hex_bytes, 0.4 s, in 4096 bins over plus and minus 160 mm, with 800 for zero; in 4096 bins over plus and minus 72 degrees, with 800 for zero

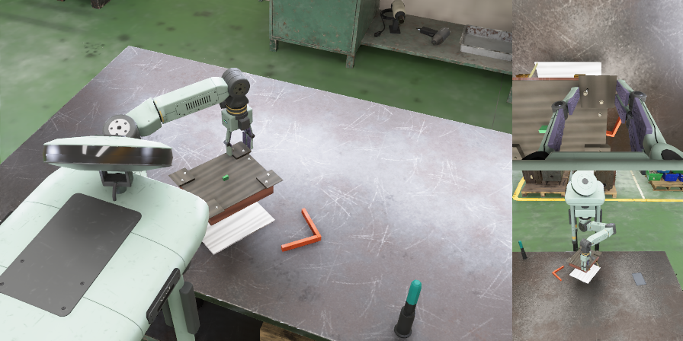R -72 1242 1423, 0 100 -1, 82 0 58, 58. Base. Camera 1448, -1 69 73, 100 1 0

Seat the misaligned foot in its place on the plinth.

8008008008037FC800636800800800
